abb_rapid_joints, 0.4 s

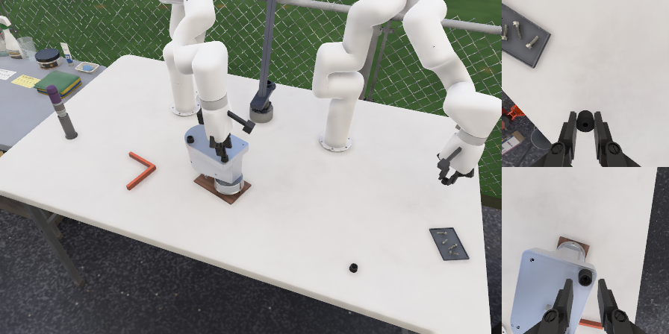R joints 79 18 -45 97 20 67 -62, 482 41 250, 1 12 -99, 100 0 1, 32. L joints -23 3 -47 135 14 45 -115, 230 717 113, 11 -7 -99, -58 -82 -1, 22. Camera 1255 409 1010, -66 -24 -71, -34 94 0
T_ROB_R: MoveAbsJ [78.6,18.3,-45.5,97.1,20.0,66.9,-62.3], vmax, fine, tool0;
T_ROB_R: g_MoveTo 32.2;
T_ROB_L: MoveAbsJ [-22.6,3.4,-47.1,134.6,14.1,45.5,-114.9], vmax, fine, tool0;
T_ROB_L: g_MoveTo 22.3;

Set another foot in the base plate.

T_ROB_R: MoveAbsJ [74.2,2.3,-43.1,115.3,42.3,51.1,-82.3], vmax, fine, tool0;
T_ROB_R: g_MoveTo 33.6;
T_ROB_L: MoveAbsJ [-19.9,-9.9,-43.8,134.6,12.6,58.1,-112.6], vmax, fine, tool0;
T_ROB_L: g_MoveTo 0.0;
